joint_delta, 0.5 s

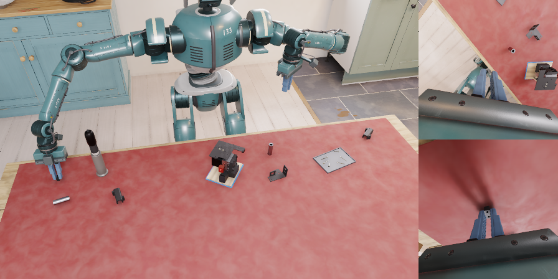R joints 76 86 -115 63 -60 42 -35, 355 -675 19, 26 0 -97, 1 100 0, 11. L joints 68 72 -47 139 103 -110 106, 285 270 273, -1 0 -100, 64 -77 0, 11. Torso joints 389. Base. Camera 1342 -214 1029, -73 12 -68, 17 99 -1

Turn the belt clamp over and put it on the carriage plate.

R564559554562388587564489 L500476517494515548487507 B500500500
